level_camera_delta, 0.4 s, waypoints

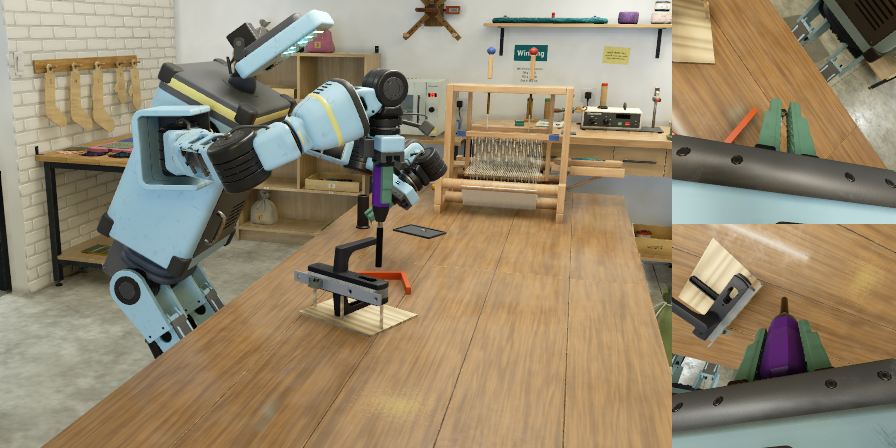R 93 311 1475, 0 100 0, 27 0 -96, 34. L 98 469 1971, -75 61 -24, -44 -20 87, 8. Base. Camera 637, 0 24 97, 100 -1 0

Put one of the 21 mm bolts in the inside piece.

R500499500500500500466 L436462370478507525492
